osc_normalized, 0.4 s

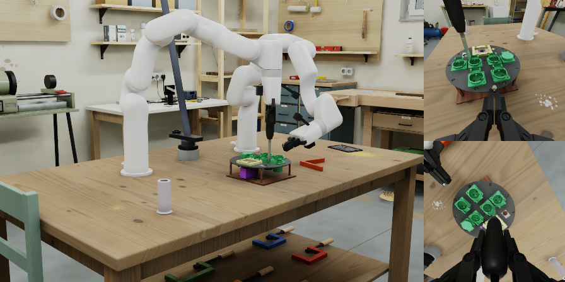R 484 -18 241, 0 -1 -100, 75 -66 1, 31. L 446 152 103, -24 -90 -37, -97 26 0, 2. Camera 1681 -1496 498, -70 69 -18, 70 72 0

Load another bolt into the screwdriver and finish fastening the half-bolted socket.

[-0.009, 0.001, 0.034, 0.000, 0.008, 0.074, 1.00, 0.000, 0.000, 0.000, 0.000, 0.000, 0.000, 1.00]
